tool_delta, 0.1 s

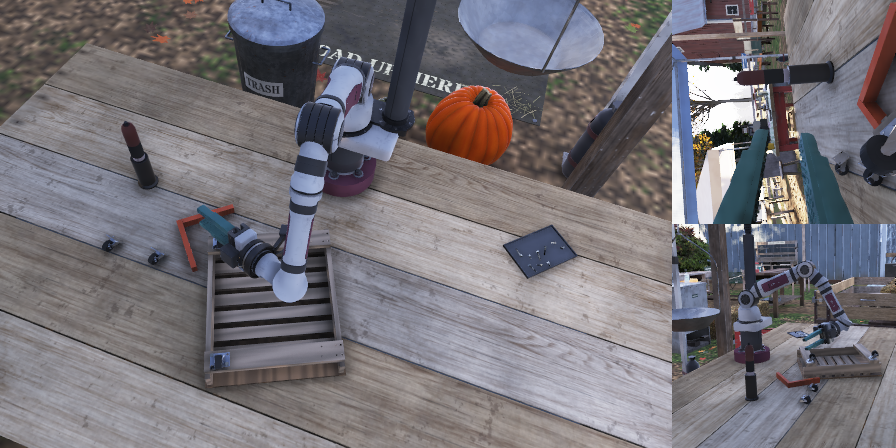R -203 841 568, -73 16 66, 2 98 -22, 25. Camera 986, 6 83 56, 100 -7 0

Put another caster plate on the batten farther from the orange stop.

R494503510495513530500
